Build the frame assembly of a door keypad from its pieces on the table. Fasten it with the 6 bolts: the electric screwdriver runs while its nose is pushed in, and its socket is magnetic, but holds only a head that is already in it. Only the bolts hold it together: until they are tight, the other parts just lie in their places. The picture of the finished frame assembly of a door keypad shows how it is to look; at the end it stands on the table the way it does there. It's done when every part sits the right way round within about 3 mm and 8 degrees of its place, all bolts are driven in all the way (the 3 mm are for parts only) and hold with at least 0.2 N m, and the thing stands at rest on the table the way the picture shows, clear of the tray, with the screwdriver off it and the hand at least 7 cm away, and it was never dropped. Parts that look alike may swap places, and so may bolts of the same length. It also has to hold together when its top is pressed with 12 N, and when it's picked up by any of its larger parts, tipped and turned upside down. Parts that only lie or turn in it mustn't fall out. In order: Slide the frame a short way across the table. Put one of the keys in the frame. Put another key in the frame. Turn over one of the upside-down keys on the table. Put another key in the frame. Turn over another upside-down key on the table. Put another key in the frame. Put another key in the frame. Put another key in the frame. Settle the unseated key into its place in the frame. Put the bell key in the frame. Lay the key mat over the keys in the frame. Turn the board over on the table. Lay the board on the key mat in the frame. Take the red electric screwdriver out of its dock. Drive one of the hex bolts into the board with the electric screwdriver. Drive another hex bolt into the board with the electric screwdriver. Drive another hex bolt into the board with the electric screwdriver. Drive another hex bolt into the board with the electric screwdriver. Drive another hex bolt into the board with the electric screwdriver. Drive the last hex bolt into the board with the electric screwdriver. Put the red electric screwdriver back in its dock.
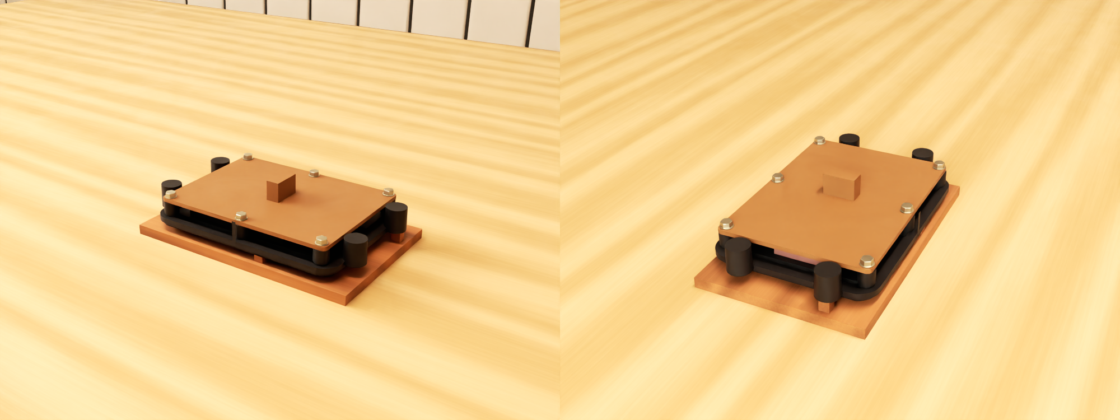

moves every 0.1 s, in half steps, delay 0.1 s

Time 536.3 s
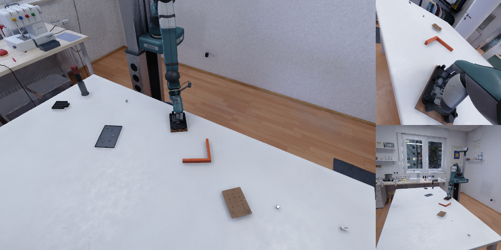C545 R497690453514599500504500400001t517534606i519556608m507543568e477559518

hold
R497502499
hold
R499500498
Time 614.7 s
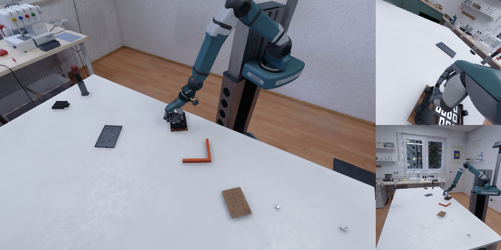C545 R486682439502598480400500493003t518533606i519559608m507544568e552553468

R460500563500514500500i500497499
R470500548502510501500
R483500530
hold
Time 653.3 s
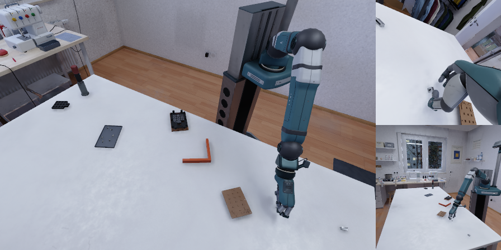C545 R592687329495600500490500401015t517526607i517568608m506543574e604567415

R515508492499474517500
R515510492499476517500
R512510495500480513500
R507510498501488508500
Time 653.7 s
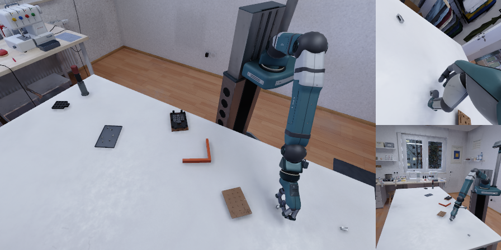C545 R594689327482598498509499400015t517526607i517568608m506543574e606570414

R503512497500494506500
R500514497
R498510496500500500500
R497502495
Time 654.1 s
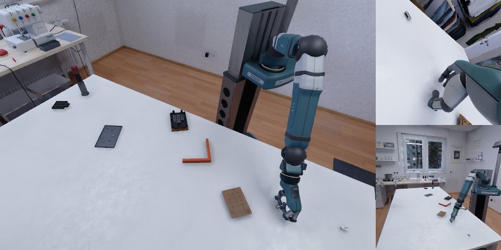C545 R595692327479598497513500401015t517526607i517568608m506543574e606572413

R494496495
R494496495
R492498494500502500500
R492498494
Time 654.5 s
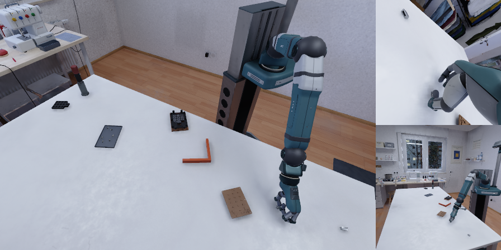C545 R594692326479598497513500401015t517526607i517568608m506543574e606573412

R494496495
R494496495
R495496493
R495496493
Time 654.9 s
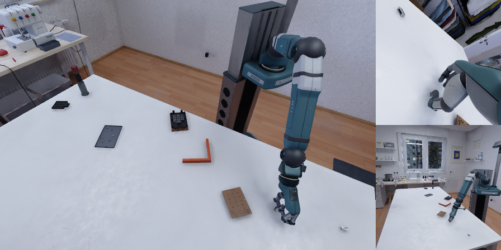C545 R592691324479598498512500401015t517526607i517568608m506543574e605573412

R494488495498502499500
R488478495500506497500
R476478488501514493500
R466482479499520489500
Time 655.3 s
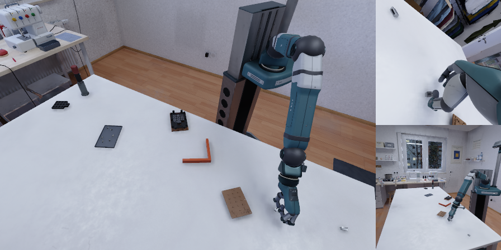C545 R590688323481598498508500400015t517526607i517568608m506543574e604572413

R456492471499526486500
R451498469499528483500
R452502470499528483500
R455500473499526486500
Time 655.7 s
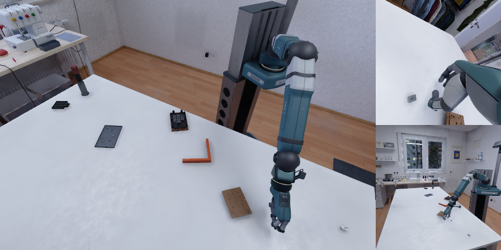C545 R581686317492600500489499401015t517526607i517568608m506543574e600576412

R463500479499520489500
R473500485498514493500
R485500493498508496500
hold
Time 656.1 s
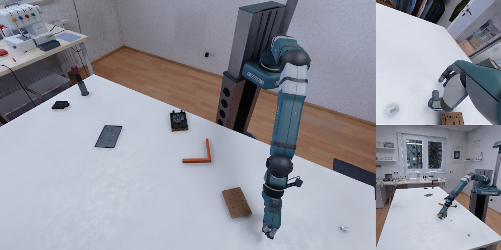C545 R574686312500600500475500403015t517526607i517568608m506543574e596583411

hold
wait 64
Rt500501500i500499500
R482500509500504500500
R461498522498510499500
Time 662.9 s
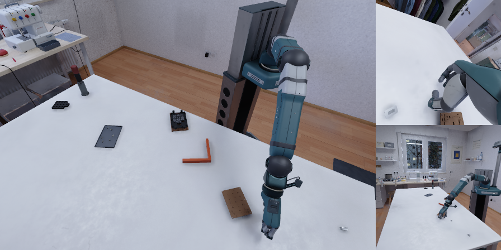C545 R574686312500600500475500403015t517526607i517568608m506543574e596583411

R442496535497514497500
R429498547498518496500
R421500553498520496500
R418500557498520496500
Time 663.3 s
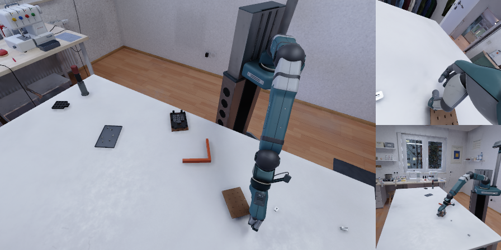C545 R563686319502600498465499406014t517527607i517567608m506543574e591579414

R421498559498522496500
R424496562498522496500
R423494563498522496500
R423496566500522497500
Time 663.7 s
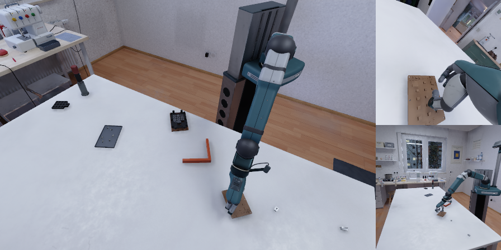C545 R546686332504600496450499413014t517527607i517567608m506543574e583573419

R425496567498522496500
R426498571498522496500
R430496574497522497500
R431496575497522497500
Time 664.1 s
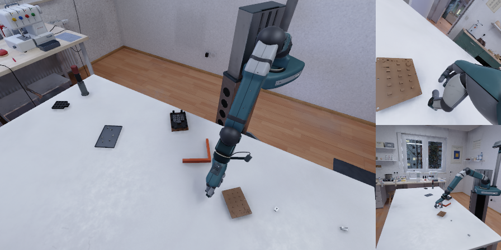C545 R530685346507600493436499423014t517527607i517567608m506543574e575569425

R435498576497522497500
R440500580498522496500
R445498584498522496500
R445496587497524497500
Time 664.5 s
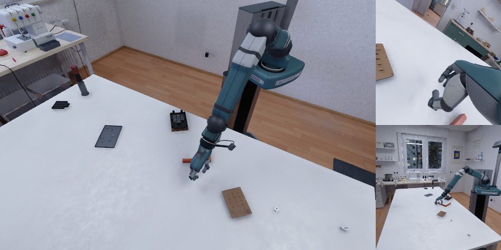C545 R517684363508599490424499435014t517527607i517567608m506543574e568565433

R448498587497524497500
R448498587497524497500
R455500585497522497500
R460500581497522497500
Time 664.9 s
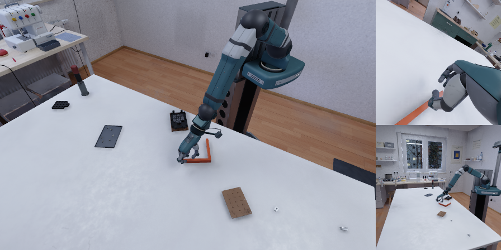C545 R506684381508599485413499450014t517527607i517567608m506543574e562561441

R469498568497518497500
R477500552498514499500
R487502531
R492500512500502500500
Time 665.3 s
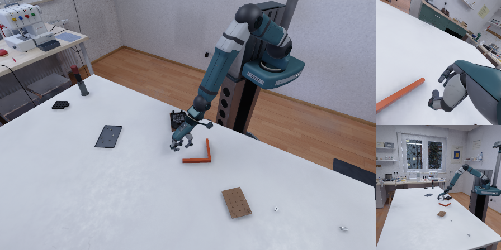C545 R499684395507598482407500462014t517527607i517567608m506543574e559559447

hold
R499500502
hold
hold
hold
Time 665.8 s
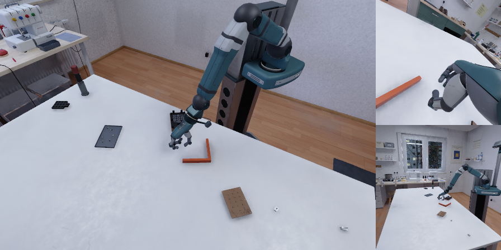C545 R498684397507598482407500463014t517527607i517567608m506543574e558559448

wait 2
B500500502
R508500494500498500500 B500500511
R520500480500494500500 B500500526
R536500465500490500500 B500500541
R546500458500488500500 B500500554
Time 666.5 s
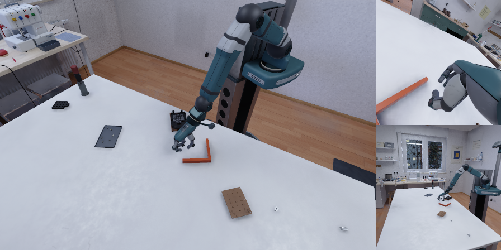C545 R504684391508598482409500458014t517527607i517567608m506543574e561559445

R549498461500488500500 B500500563
R545498469500490500500 B500500569
R536500480500494500500 B500500571
R524500489500496500500 B500500571
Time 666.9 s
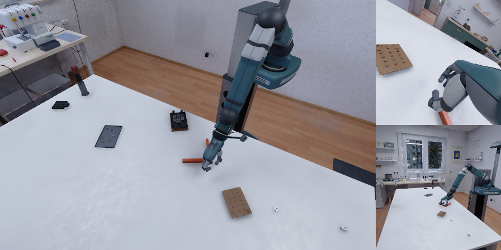C545 R537684367512598485423500436014t517527607i517567608m506543574e578558434

R509500496 B500500566
R494500501500502500500 B500500559
R479500507500506500500 B500500548
R465500510500508500500 B500500535
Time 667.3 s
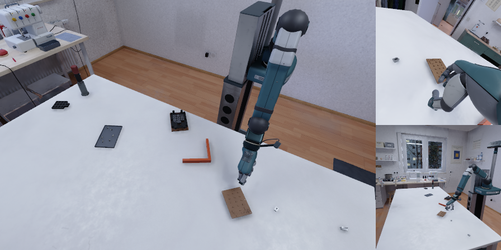C545 R568684355515598488439500421014t517527607i517567608m506543574e593558429

R449500514500510500500 B500500520
R440500516500512500500 B502500507
R440500517500512500500 B509500500
R456500513500508500500 B520500499
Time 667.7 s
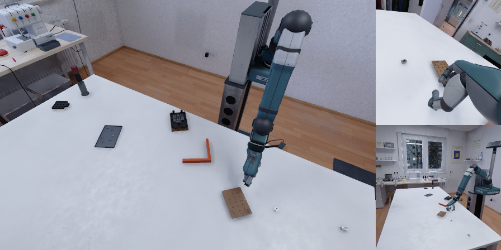C545 R569684355516598488439500421014t517527607i517567608m506543574e594558429

R477500507501504502500 B532500500
R490500502 B543500500
B552500500
R498500501 B558500501
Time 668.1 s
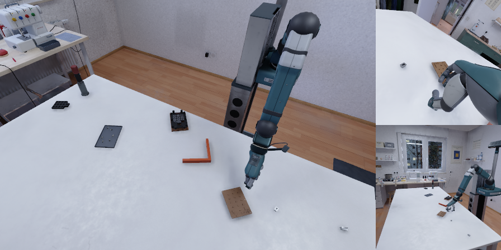C545 R574684350515598487436500423014t517527607i517567608m506543574e602559424

B562500501
B564500501
B563500501
B561500501
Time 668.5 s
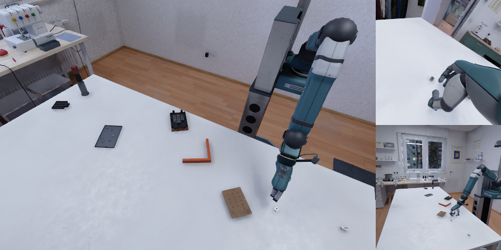C545 R597684337515598488436500423014t517527607i517567608m506543574e626559411

B556500501
B548500501
B538500500
B528500500
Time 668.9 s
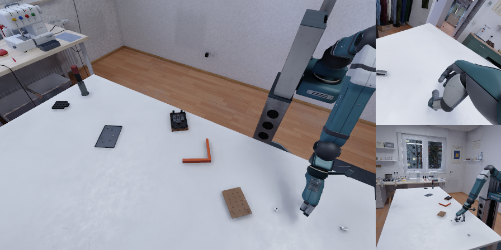C545 R619684325515598488436500423014t517527607i517567608m506543574e647559399

B516500500
hold
hold
hold
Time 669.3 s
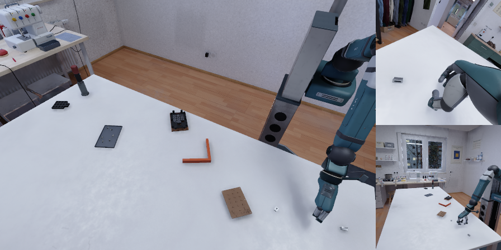C545 R626684321515598488436500423014t517527607i517567608m506543574e654559395

R502500499
hold
hold
hold
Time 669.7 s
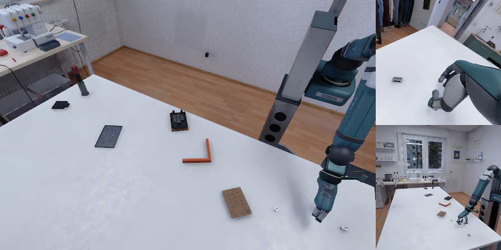C545 R626684321515598488436500423014t517527607i517567608m506543574e654559395

hold
hold
hold
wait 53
R486500501500502500500
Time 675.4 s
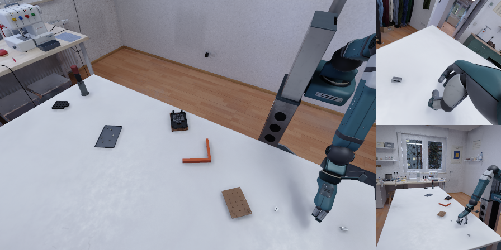C545 R626684321515598488436500423014t517527607i517567608m506543574e654559395

R463500504500506500500
R440500506500510500500
R424500508500514500500
R416500511500516500500
